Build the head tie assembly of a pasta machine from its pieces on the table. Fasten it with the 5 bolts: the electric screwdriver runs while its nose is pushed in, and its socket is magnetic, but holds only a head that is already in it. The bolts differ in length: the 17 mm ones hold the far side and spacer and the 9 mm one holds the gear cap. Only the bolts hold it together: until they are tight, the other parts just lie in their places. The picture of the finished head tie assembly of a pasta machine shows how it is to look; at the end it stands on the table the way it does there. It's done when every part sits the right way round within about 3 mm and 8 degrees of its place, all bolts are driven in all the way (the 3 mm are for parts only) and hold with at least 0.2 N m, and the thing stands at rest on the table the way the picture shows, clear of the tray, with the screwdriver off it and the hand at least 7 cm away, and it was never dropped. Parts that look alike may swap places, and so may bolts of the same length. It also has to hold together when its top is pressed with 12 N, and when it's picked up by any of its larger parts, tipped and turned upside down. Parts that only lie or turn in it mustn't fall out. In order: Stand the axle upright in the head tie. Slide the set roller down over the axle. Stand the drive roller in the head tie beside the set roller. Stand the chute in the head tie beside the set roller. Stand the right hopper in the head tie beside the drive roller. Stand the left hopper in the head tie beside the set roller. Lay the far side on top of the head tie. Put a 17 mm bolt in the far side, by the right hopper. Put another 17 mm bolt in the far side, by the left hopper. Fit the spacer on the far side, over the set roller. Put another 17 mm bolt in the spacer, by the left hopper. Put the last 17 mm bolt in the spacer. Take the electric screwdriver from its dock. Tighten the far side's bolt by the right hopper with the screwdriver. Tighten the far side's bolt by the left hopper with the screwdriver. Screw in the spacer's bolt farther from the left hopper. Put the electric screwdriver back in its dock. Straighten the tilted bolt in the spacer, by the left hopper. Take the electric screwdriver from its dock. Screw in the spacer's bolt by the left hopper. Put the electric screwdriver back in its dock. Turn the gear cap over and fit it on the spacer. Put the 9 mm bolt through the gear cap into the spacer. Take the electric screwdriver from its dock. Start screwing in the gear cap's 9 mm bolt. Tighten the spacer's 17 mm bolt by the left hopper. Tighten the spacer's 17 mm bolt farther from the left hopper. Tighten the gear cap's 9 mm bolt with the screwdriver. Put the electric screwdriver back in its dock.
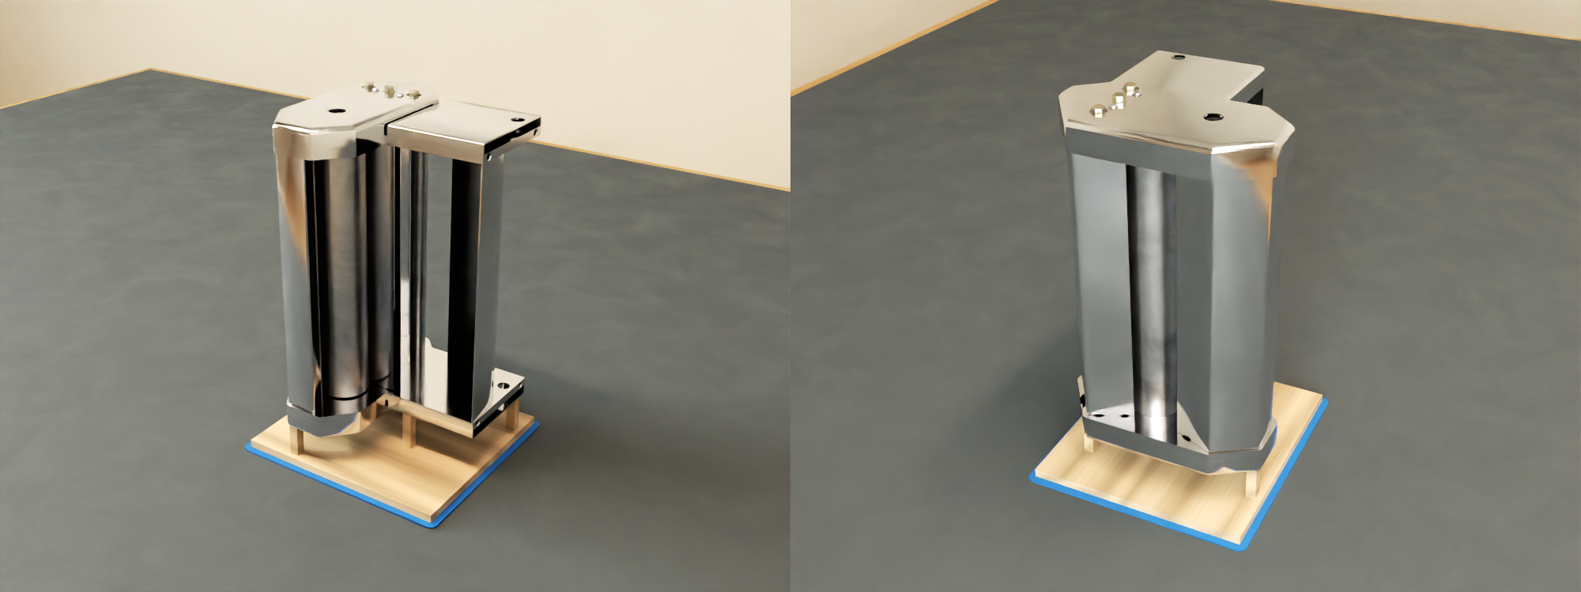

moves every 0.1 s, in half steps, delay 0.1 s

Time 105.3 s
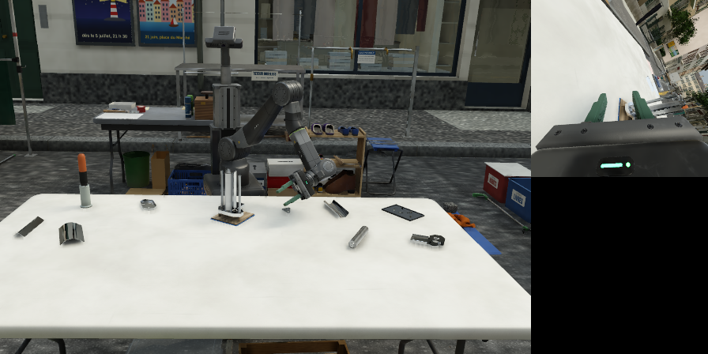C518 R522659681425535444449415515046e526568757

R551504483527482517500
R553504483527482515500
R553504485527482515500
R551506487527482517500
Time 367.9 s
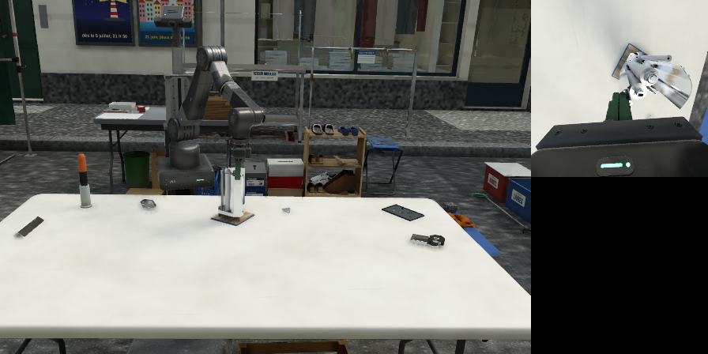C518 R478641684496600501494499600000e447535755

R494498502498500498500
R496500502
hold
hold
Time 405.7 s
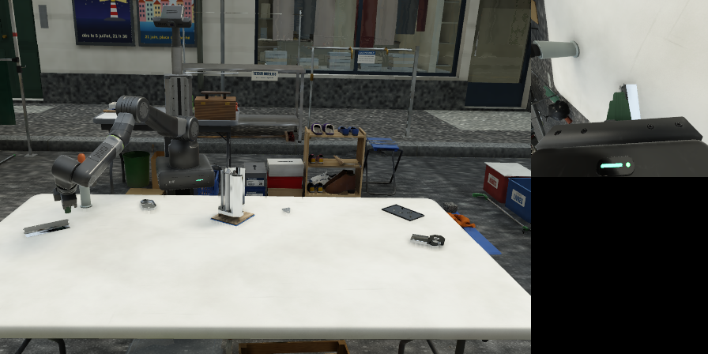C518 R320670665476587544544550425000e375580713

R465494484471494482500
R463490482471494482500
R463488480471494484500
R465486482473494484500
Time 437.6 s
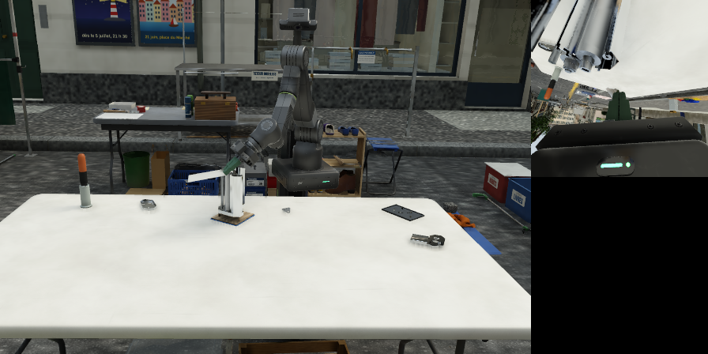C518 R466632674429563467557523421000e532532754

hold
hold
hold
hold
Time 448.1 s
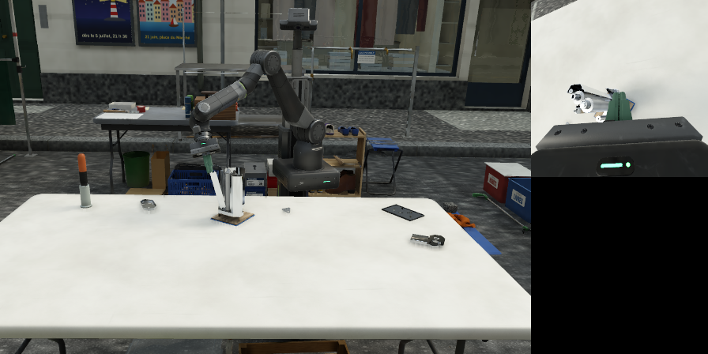C518 R451638692524578442403525492000e503538767

R496502508
R498500506
hold
hold
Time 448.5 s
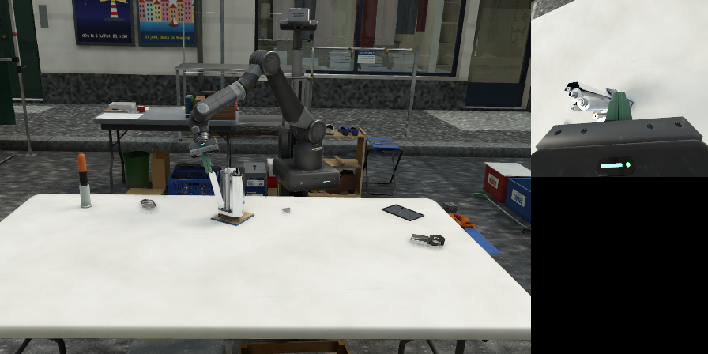C518 R450639693524578442403525492000e502539767

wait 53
R502500500498500502500
R502502500
R502502500
R502502502
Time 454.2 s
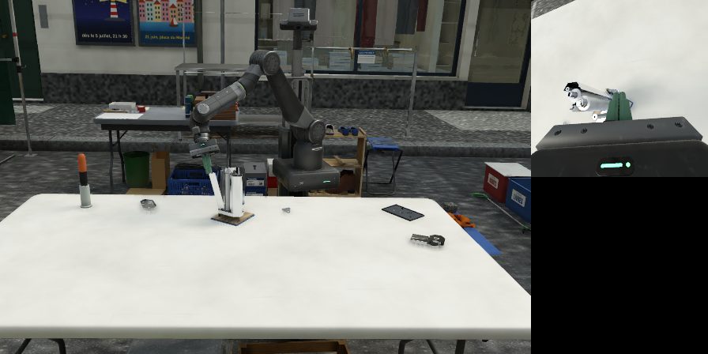C518 R450639693524578441403524492000e502538767

R502502502
hold
hold
hold
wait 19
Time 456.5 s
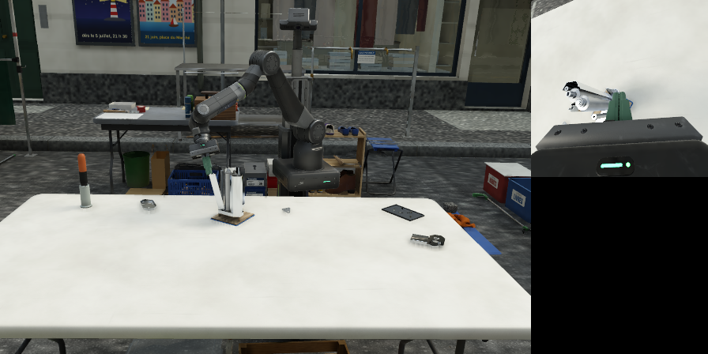C518 R450640693524578442403524492000e502539767

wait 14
R502500502
hold
R500500502
R500500500
hold
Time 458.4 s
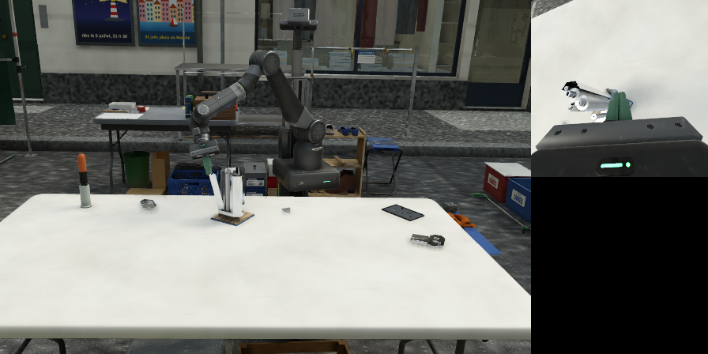C518 R450640693524578442403524492000e502539767

R500500502
hold
R500500500
hold
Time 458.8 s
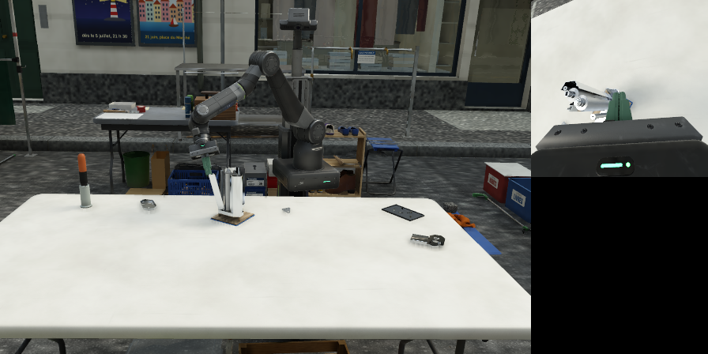C518 R450641693524577441403524492000e501539767

R502500502
hold
R500500502
hold
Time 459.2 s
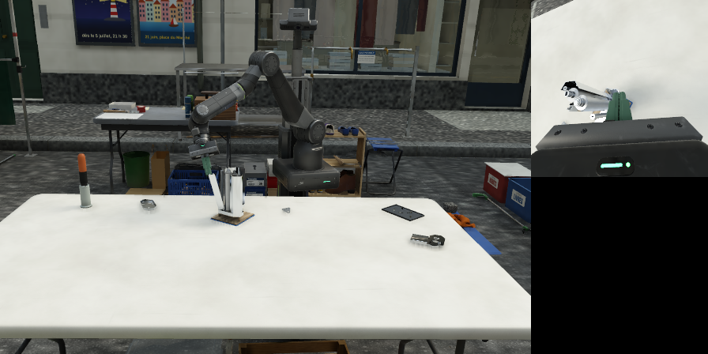C518 R450641693524577441403524492000e501539767

hold
hold
R502500500
hold
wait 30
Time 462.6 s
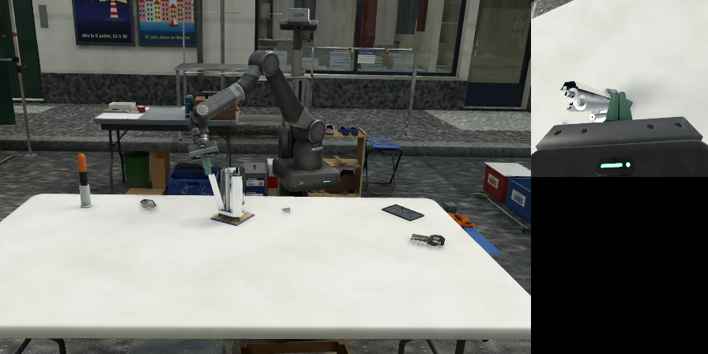C518 R450641693524577441403524492000e501539767

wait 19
R504500502498500502500
R506498502498500504500
R510498501498496506500
R512498501496492508500
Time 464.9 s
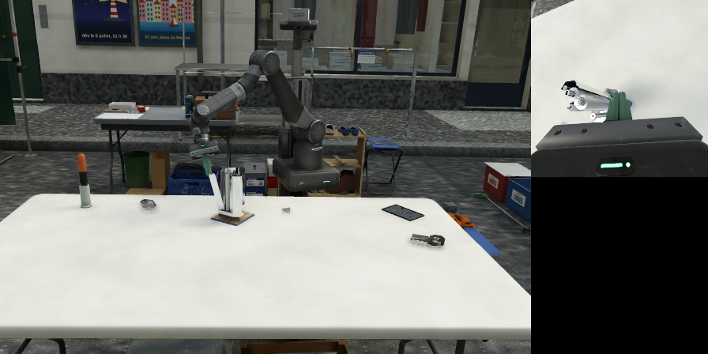C518 R450641693523577441403522492000e502539767

R512500503496498508500
R512500505496512508500
R512500505496508508500
R512500503499492510500
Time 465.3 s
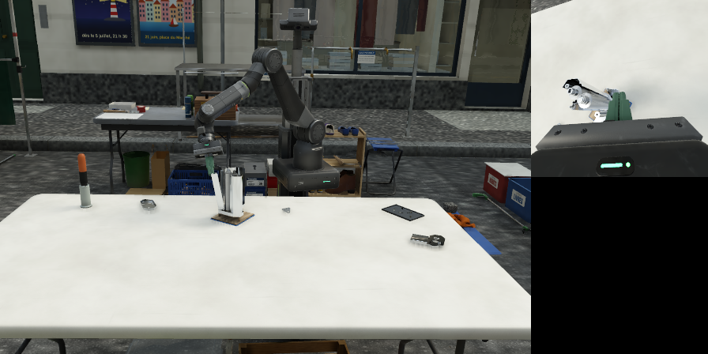C518 R453640694517577439402516493000e505536769

R510500501499494510500
R512500505498508508500
R514500505496508508500
R512500503496494508500
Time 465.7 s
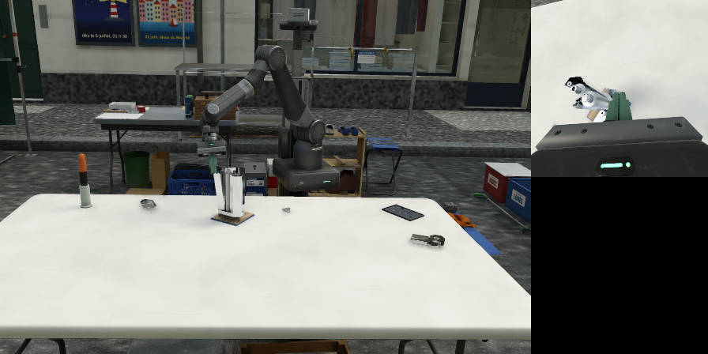C518 R455640695512577437401510493000e508534770

R510500501498492508500
R512500503498502508500
R514500505498506508500
R510500503498502508500
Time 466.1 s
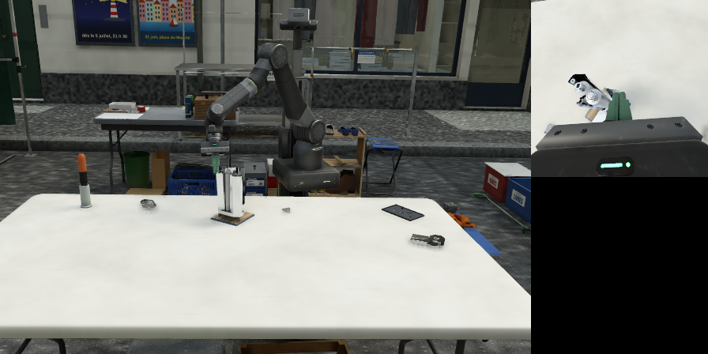C518 R458640696508576436400503492000e511531771

R506500504498498506500
R506500502498498504500
R504500502
hold
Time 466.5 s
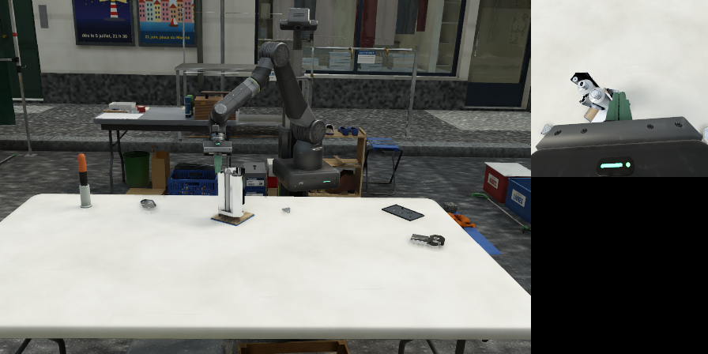C518 R458640696506576435400500491000e512530772

hold
hold
hold
hold
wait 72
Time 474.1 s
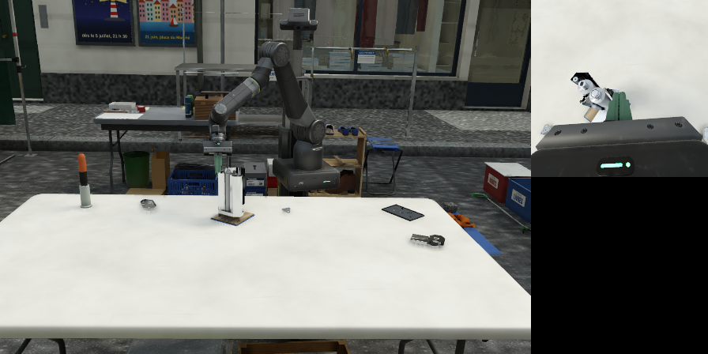C518 R458640696506576435400500491000e512530772

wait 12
R502500500500500502514
R502500500500500502508
hold
hold
R502498502500500500500
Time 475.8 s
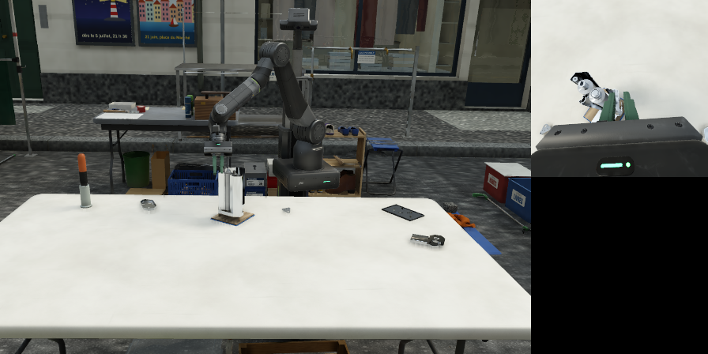C518 R458640696506576435400500491006e512530772

R502498502
R500496502
R500482500
R504462500500500500540
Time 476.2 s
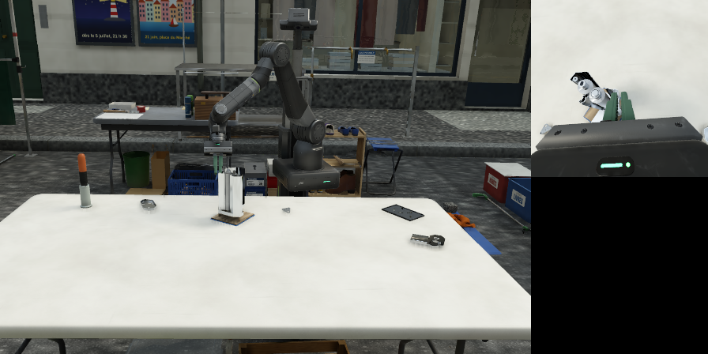C518 R458639696506576435400500491006e512530772

R522452497504494504540
R542452493506486506540
R567462486508484507540
R587474481510484507540
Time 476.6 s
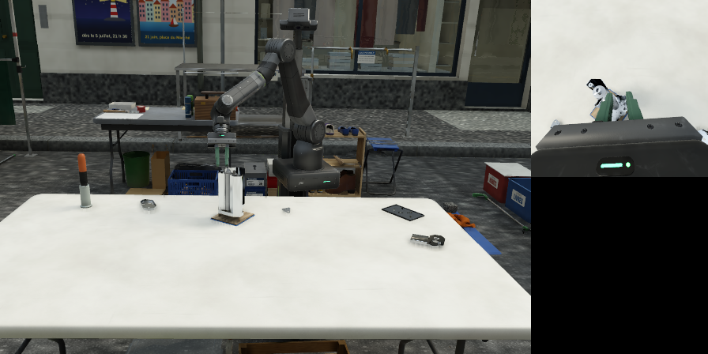C518 R464630695508578438401497484034e518526775

R599482476510484507531
R603488478508484507500
R603492478508484507500
R603494478508486506500
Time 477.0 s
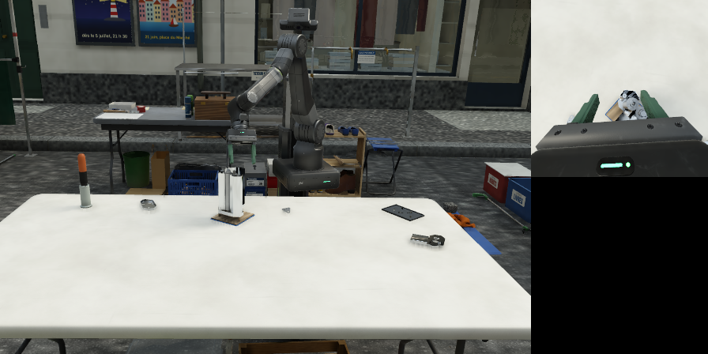C518 R486627690510583445404493472075e531522776

R603496478506486506500
R603498478506486506500
R603502478508486506500
R603504478508486506500
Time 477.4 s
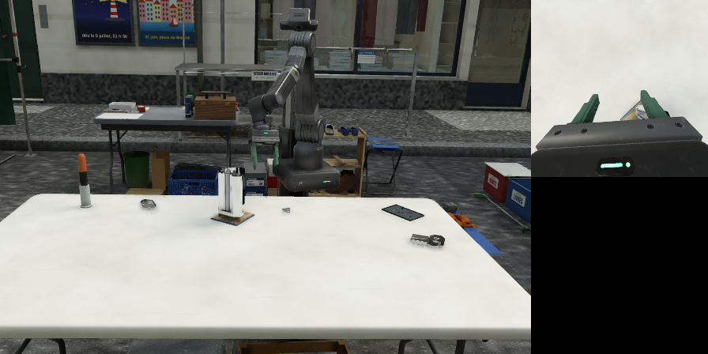C518 R508626685511587452408491462075e541519776

R603506478506488506500
R601508478506488506500
R601510478506486504500
R601512478506486504500
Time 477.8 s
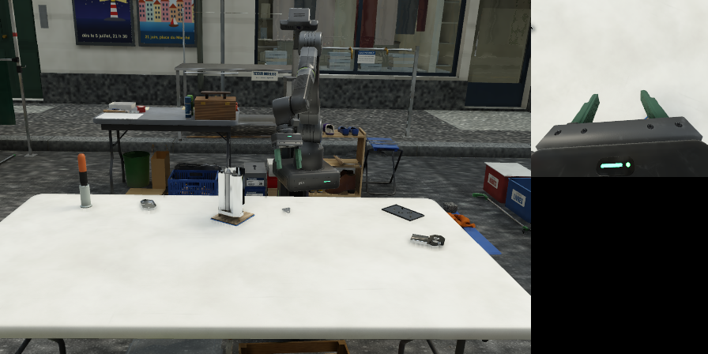C518 R530628679512590458413489453075e549519774

R601514480506488506500
R601516480506488506500
R601516478506488506500
R599516478506488504500
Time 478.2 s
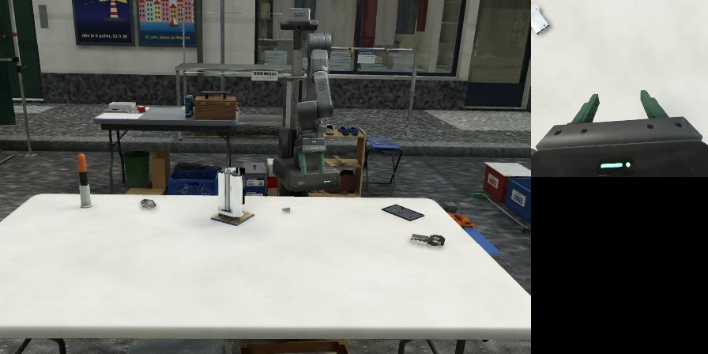C518 R551632674512593464418488444075e557521769

R599518478506486504500
R597520478506486506500
R599522480506488506500
R599522482506488504500
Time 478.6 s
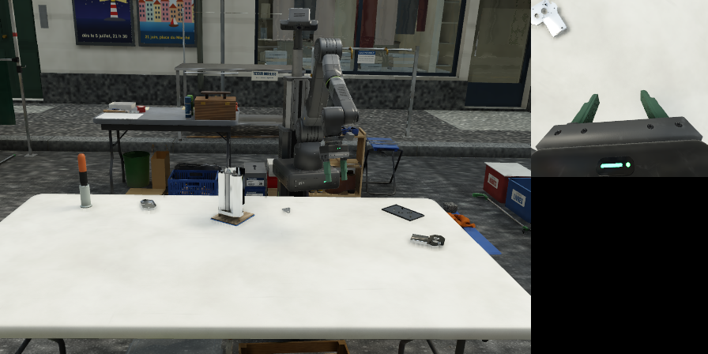C518 R573636669511595470424488436075e566525763

R599522482506488504500
R599524480506488504500
R599528480506486506500
R595530480506486506500
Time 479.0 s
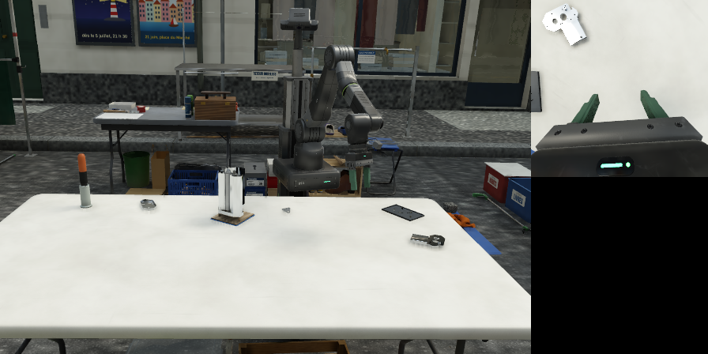C518 R597643664509597477432489427075e580533753

R595532480506488504500
R593532480506488504500
R593534480506486506500
R591536480508486506500
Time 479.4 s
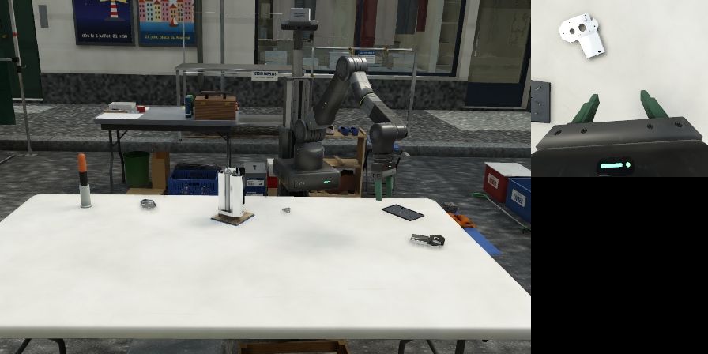C518 R616649660507598482439490422075e589541747

R591540480508486506500
R589542479506486506500
R585544481506486506500
R579546483508486506500
